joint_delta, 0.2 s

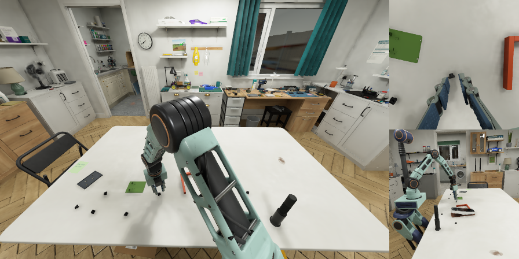R joints -41 39 1 105 -4 28 16, 428 337 56, 12 6 -99, 49 -87 0, 25. Torso joints 327. Base. Head 1 33. Camera 9 136 724, 84 1 -54, 1 -100 0

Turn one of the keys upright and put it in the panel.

R500509501501499488499500 B500500500 E500500
